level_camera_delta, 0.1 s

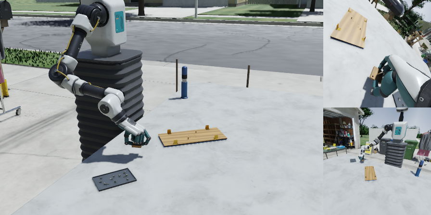R -114 648 1241, 3 100 0, 98 -3 -18, 22, tips 16 22 106, 17 72 107, 6 45 63, -10 43 56, -22 42 51. Base. Camera 692, 0 35 94, 100 1 0

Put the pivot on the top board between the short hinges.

R504500503500499500485t500508498i501492498m500500500r500500500l501500500 B500500500
